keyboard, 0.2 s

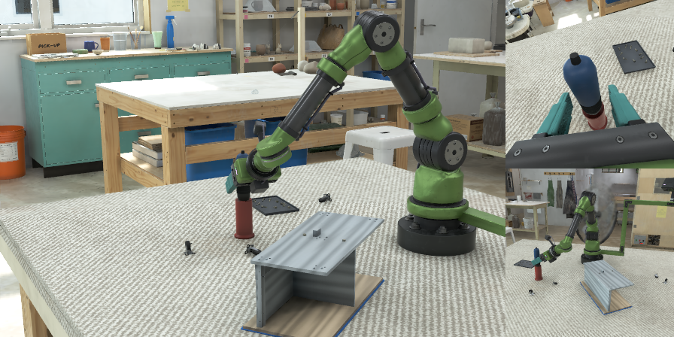R -27 416 1598, -30 53 79, 94 0 35, 58. Camera 540, 0 23 97, 100 2 0

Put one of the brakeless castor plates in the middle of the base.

> d3 r1 s9
